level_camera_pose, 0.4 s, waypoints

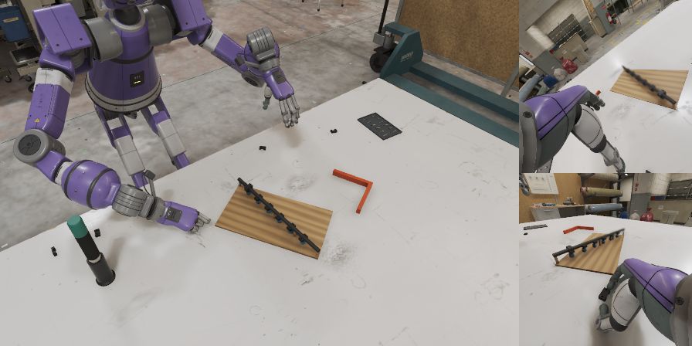R -183 837 681, 21 83 51, 92 0 -39, 19, tips 17 23 106, 17 71 107, 6 43 74, -10 40 66. L 58 648 941, 0 100 0, -61 0 80, 96, tips 15 12 123, 21 -106 124, 4 -106 125, -13 -107 122. Base. Camera 1596, 0 69 72, 100 -1 0
R454709420521583551592500461019t500500500i500500500m500500500r500500500 L514662485500600500439500580096t500500500i500500500m500500500r500500500 B500500500

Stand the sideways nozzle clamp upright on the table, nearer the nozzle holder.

R455691420521583551592500461019
